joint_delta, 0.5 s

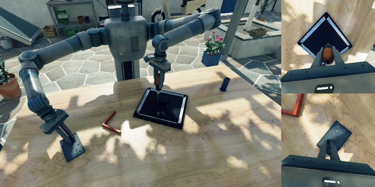R joints 85 64 -98 84 -78 61 -37, 663 -454 19, 21 29 -93, 80 -60 0, 13. L joints 114 29 -107 114 -73 78 13, 523 97 183, 0 1 -100, -92 -39 0, 36. Torso joints 601. Base. Camera 1224 -180 743, -74 17 -64, 25 97 -3

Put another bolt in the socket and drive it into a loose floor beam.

R499500500499500499500501 L499507501499499501492464 B500500500
